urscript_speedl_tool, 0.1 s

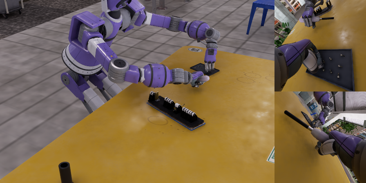R 315 889 1658, 53 84 11, 50 -41 76, 0, tips 35 64 102, 20 38 67, 5 37 67, -10 35 60. L 385 907 1885, 1 100 0, 22 0 98, 0, tips 18 -41 105, 19 -54 107, 7 -45 63, -10 -43 56. Base. Camera 905, -2 48 88, 100 3 0

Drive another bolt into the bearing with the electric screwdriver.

speedl(in_tool([0.000, 0.000, 0.000, 0.00, 0.00, 0.00]), a=5) # right
rq_move(255) # right
set_thumb([0.000, 0.000, 0.000]) # right
set_index([0.000, 0.000, 0.000]) # right
set_middle([0.000, 0.000, 0.000]) # right
set_ring([0.000, 0.000, 0.000]) # right
speedl(in_tool([0.000, 0.000, 0.000, 0.00, 0.00, 0.00]), a=5) # left
rq_move(255) # left
set_thumb([0.000, 0.000, 0.000]) # left
set_index([0.000, 0.000, 0.000]) # left
set_middle([0.000, 0.000, 0.000]) # left
set_ring([0.000, 0.000, 0.000]) # left
set_base([0.000, 0.000, 0.00])
